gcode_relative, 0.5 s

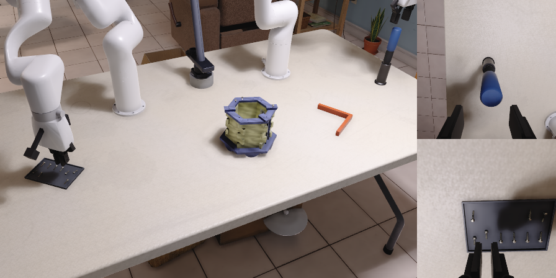R 345 -605 835, 0 0 -100, -71 -71 0, 11. L 305 697 1044, 0 0 -100, 10 -99 0, 56. Camera 1308 -566 1572, -72 33 -62, 42 91 0

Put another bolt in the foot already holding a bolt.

T1 G91 G1 X0.6 Y-0.5 Z-1.2 A0.3 B0.2 C0.0 S11.1
T2 G91 G1 X-0.2 Y0.1 Z0.0
